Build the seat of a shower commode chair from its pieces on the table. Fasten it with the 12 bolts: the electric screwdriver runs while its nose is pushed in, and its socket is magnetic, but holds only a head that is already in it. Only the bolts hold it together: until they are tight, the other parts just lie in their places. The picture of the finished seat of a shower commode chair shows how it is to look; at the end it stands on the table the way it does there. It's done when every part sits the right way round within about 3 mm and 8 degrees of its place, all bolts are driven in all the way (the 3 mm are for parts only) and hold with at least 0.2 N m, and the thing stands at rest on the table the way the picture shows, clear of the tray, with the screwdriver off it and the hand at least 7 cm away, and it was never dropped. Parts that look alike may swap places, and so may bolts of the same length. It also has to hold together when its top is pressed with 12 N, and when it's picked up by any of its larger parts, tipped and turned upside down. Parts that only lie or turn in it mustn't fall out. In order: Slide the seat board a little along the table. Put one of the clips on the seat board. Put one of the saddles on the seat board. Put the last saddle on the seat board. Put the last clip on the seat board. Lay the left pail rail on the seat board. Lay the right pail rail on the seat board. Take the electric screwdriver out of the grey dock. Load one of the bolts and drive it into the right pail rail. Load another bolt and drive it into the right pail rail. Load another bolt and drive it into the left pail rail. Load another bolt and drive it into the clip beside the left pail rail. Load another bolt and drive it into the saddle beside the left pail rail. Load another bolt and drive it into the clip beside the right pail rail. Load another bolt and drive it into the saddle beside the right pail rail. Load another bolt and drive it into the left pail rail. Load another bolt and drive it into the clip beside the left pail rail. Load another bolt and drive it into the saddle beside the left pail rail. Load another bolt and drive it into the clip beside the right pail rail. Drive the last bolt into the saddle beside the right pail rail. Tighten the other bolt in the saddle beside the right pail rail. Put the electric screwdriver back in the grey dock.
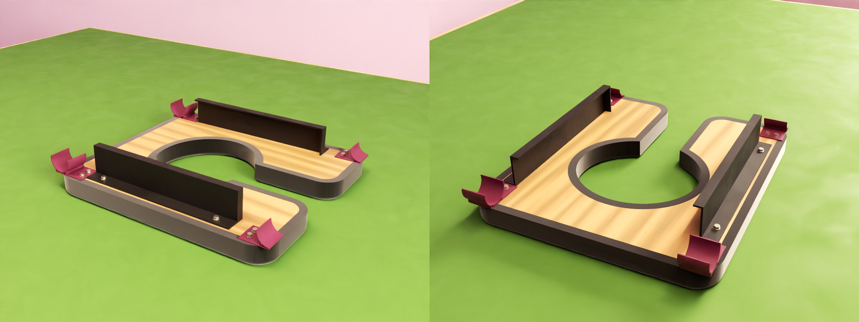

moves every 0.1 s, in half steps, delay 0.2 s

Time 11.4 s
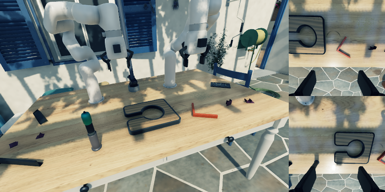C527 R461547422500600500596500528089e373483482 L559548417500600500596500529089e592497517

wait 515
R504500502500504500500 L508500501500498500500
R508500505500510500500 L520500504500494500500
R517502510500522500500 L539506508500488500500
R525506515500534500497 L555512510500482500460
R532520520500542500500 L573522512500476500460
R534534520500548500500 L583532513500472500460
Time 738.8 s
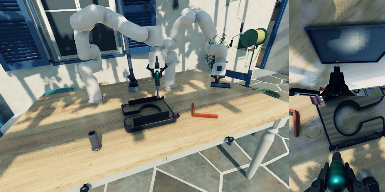C527 R514572454500600500400500506036e412485474 L642614503479590462588500452000e576490507

hold
hold
hold
hold
hold
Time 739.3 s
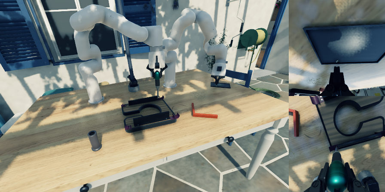C527 R514572454500600500400500506036e412485474 L642614503479590462588500452000e576490507

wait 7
L498502500
L498504500
L498506498
L498508496
L498510496
L498510500
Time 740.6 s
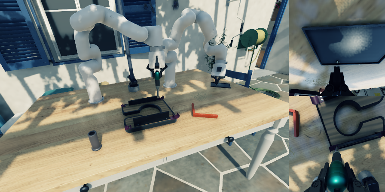C527 R514572454500600500400500506036e412485474 L642615502479590462588500452000e576490506

L502506502
L504504504
L505502507
L505502511
L505500511
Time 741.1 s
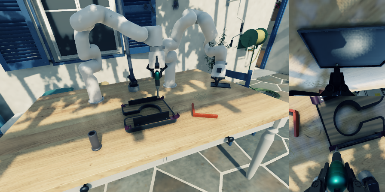C527 R514572454500600500400500506036e412485474 L642617503479590462588500452000e578492505

L505500511
L505498509
L503496506500500500514
L503486506500500500509
L505476507
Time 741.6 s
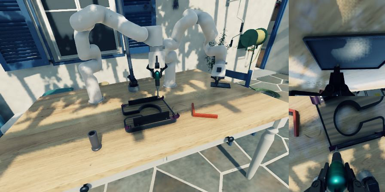C527 R514572454500600500400500506036e412485474 L643617505479590462588500452000e579492505

L507470509
L503470506
L505472509
L502480504
L500490502
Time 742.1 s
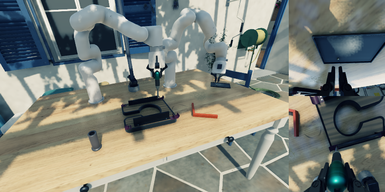C527 R514572454500600500400500506036e412485474 L644609507479590462588500452008e575489509

hold
hold
hold
hold
hold
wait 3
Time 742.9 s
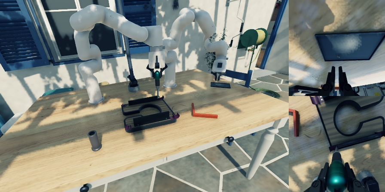C527 R514572454500600500400500506036e412485474 L644608508479590462588500452008e575489510

hold
hold
hold
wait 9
L500500500502504498500
L500500498502510496500
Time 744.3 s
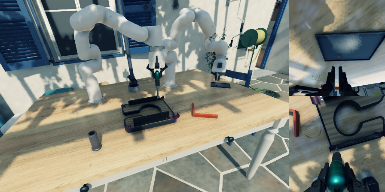C527 R514572454500600500400500506036e412485474 L644608508479590462588500452008e575489510

L500502496505522492500
L502502498507532491500
L500502496509542489500
L500504498511550489500
L499510494511550491500
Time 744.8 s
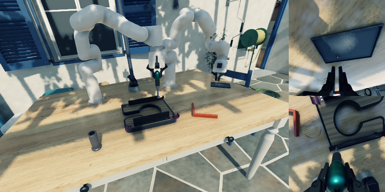C527 R514572454500600500400500506036e412485474 L644608507478593471574497433008e573488509

L499516494511544493500
L496520496507532495500
L494522495504520498500e504510478
L492520499504510500500
L496514496
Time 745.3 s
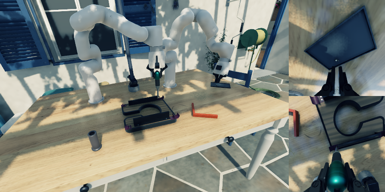C527 R514572454500600500400500506036e412485474 L643613506475596487546500411008e574490505

L500508500
L498504500
L500500502
hold
hold
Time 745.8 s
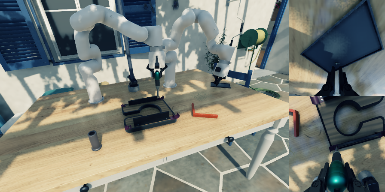C527 R514572454500600500400500506036e412485474 L643615506475596488545501411008e575491503

hold
hold
hold
hold
hold
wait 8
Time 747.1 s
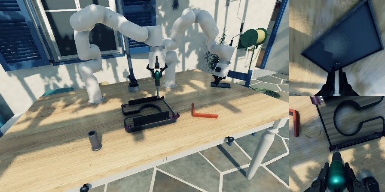C527 R514572454500600500400500506036e412485474 L643615506475596488545500411008e574491503

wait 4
L500498500
L502494500500496498500
L504490500498486498500
L504488502498474500500
L504488502500462500500
L504488500498450500500
L504488502496442500500
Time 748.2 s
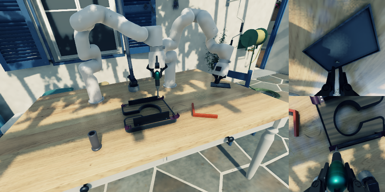C527 R514572454500600500400500506036e412485474 L644613506478596484557499418008e573489506

L504490502496438502500
L504494500496438504500
L502502498494446503500
L500510496494456503500
L501516494496470504500
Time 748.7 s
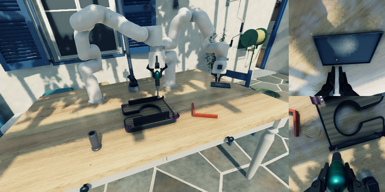C527 R514572454500600500400500506036e412485474 L645610506489595472591499460008e569487511

L501518494498482502500
L499516494
L498512496500498500500
hold
hold
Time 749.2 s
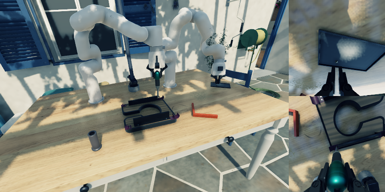C527 R514572454500600500400500506036e412485474 L645614504493594467598500479008e571488508

hold
hold
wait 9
R500500500 L500504500500502500500
R500504500 L498508498500504500500
R498506500 L498510496500504500500
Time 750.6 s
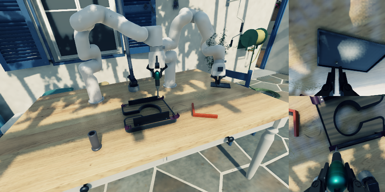C527 R514572454500600500400500506036e412485474 L645615504493594467598500479008e571488508

R498506500 L500508496
R500502500 L500508498
L498506498
R500502500 L498504498
R500504500 L500504500
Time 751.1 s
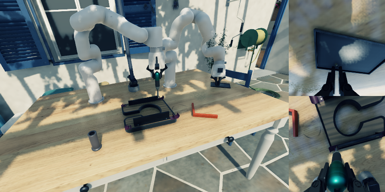C527 R514573454500600500400500507036e412485474 L645617504492594467597500477008e573489506

R500504500 L500504500
R502502498
hold
R500500500 L500502500
hold
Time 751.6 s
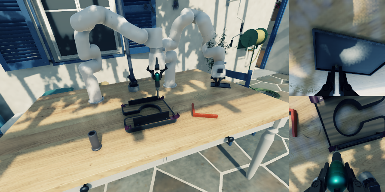C527 R514574454499600501400499506036e413485473 L644618503492594467597500477008e573489506

R500500500
L500502500500500500497
hold
hold
hold
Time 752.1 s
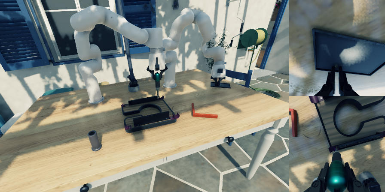C527 R514574454499600501400499506036e413485473 L644618503492594467597500477008e573490505

hold
hold
hold
L500502500500500500505
hold
hold
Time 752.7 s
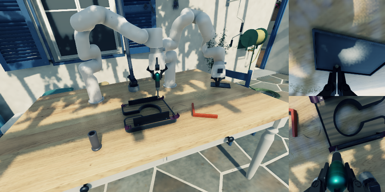C527 R514574454499600501400499506036e413485474 L644618503492594467597500477002e573490505

hold
hold
hold
hold
hold
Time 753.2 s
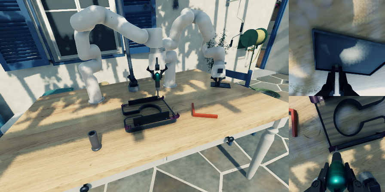C527 R514574454500600501400499506036e413485474 L645618503492594467597500477008e573490505

hold
hold
hold
hold
hold
hold
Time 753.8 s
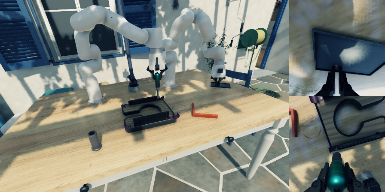C527 R514574454500600501400499506036e413485474 L645618503492594467597500477008e573490505

hold
hold
hold
hold
hold
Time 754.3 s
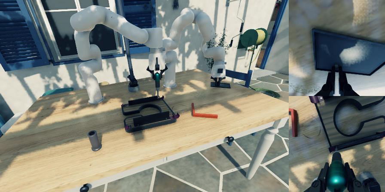C527 R514574454500600501400499506036e413485474 L645618503492594467597500477008e573490505

hold
hold
hold
hold
hold
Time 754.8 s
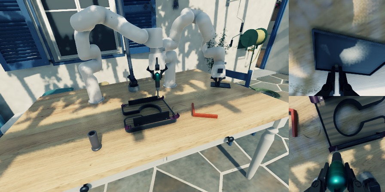C527 R514574454500600501400499506036e413485474 L645618503492594467597500477008e573490505

hold
hold
hold
hold
hold
hold
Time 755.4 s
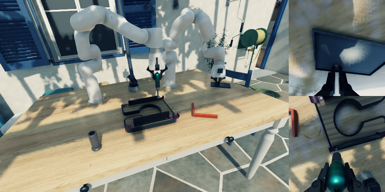C527 R514574454500600501400499506036e413485474 L645618503492594467597500477008e573490505

hold
hold
hold
hold
hold
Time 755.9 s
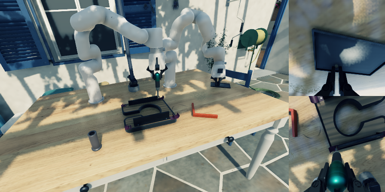C527 R514574454500600501400499506036e413485474 L645618503492594467597500477008e573490505

hold
L498502500500500500495
R500502500
R500504500
R498506500 L500502500500500500495
R498510500
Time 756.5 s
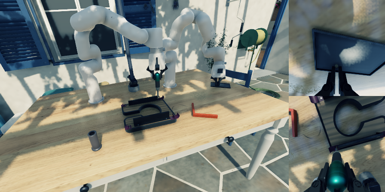C527 R514574454499600501400499506036e413485473 L644618503492594467597500477003e573489506

R498510500
R498512500
R496512500
R496512500
R496512500
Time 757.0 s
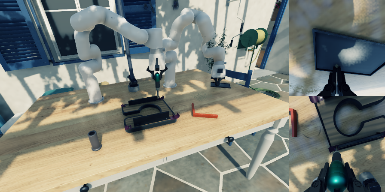C527 R514575454500600501400500506036e413485474 L644618503492594467597500477002e573490505

hold
L500498500
L500492500498502500500
R496512500 L496480496498506500500
L493464491498512500500
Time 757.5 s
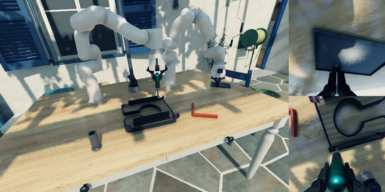C527 R514575454500600501400500506036e413485474 L644618503492594467597500477002e573489506

L488446479498524498500
R498512502 L481432470496538496500
L475430457494550495500
R498512502 L469434450492556495500
R496514500 L466448444491560495500
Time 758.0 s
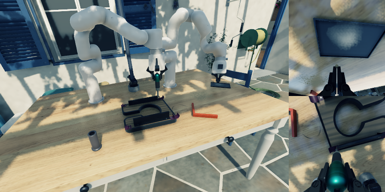C527 R514576454500600500400500506036e413485474 L641605498488593467589496455002e563483522

L464464440489562495500
L461482435487562494500
L461492433483562494500
L459498433480562496500
L457500433480562496500
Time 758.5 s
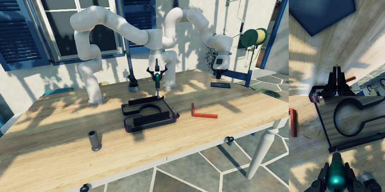C527 R514576454500600500400500506036e413485473 L631594481473591468546483413002e560482527

L453500434479560494500
L445498434477558493500
R498512500 L439500435474558495500
L434500438474558495500
L432498438472558495500
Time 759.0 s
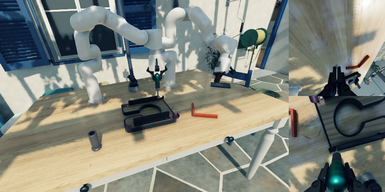C527 R514576454500600501400500506036e413485473 L618594464461587469497465406002e561483520

L430498438470556495500
L426500441468556494500
L423500449466554496500
L420500455466552496500
L420500459464552496500
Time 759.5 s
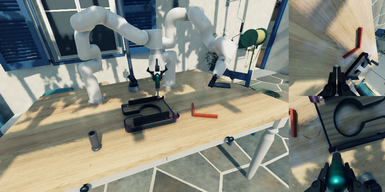C527 R514576454500600500400500506036e413485473 L597594447448580470447442438002e559483516

L420498463462550496500
L417500467460550496500
L413500468458550495500
L415498472458550495500
L418498479456548497500
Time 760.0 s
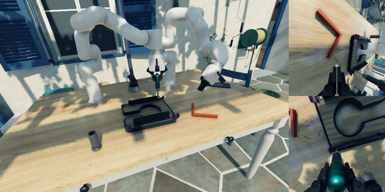C527 R514576454500600500400500506036e413485473 L577594437438573471427433487002e557483515

L421498483456546497500
L425500490454544497500
L426500494454542497500
L426500494450542496500
L424500492450542498500
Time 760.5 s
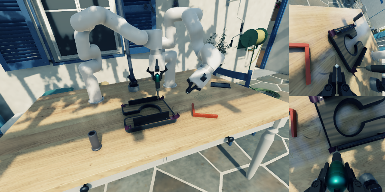C527 R514576454500600500400500506036e413485473 L554593433427562472434445550002e555483515

L428506492450540498500
L435512491450538498500
L441520489452534499500e484510460
L449526488454530499500
L459538491462522498500
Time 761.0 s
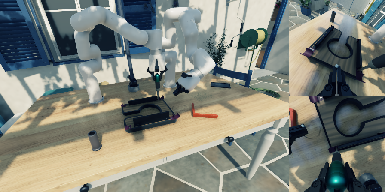C527 R514576454500600500400500506036e413485473 L536595430419552474457476587002e552484508

L472544495474514499500
L484550498486508500500
L494550497494504499500
L500542498
L500530500
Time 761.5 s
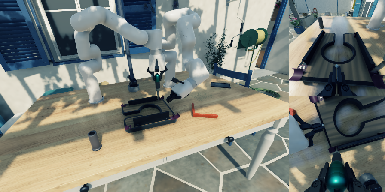C527 R514576454500600500400500506036e413485473 L528607429415547475472500596002e549490494

L502518500
hold
L500504502
hold
hold
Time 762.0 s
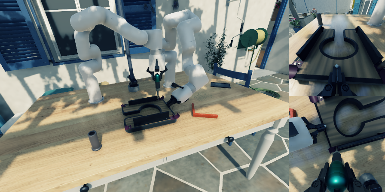C527 R514576454500600500400500506036e413485473 L528611428415547475472500596002e549492490

hold
hold
hold
hold
R498508502
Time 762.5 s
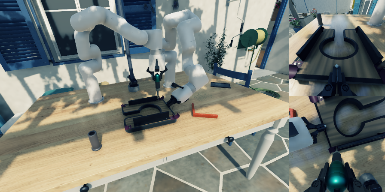C527 R514576454500600500400500506036e413485473 L528612428415547475472500596002e549492490

R498504502502498500500
R498500502502494500500
R500496502
R500494502500496502500
R500490502500496502500
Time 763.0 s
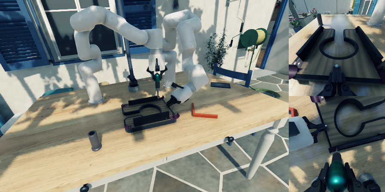C527 R514575454500600500400500504036e413485474 L528611428415547475472500596002e549492490

R500486502
R500484500
R502490500
hold
R500496500
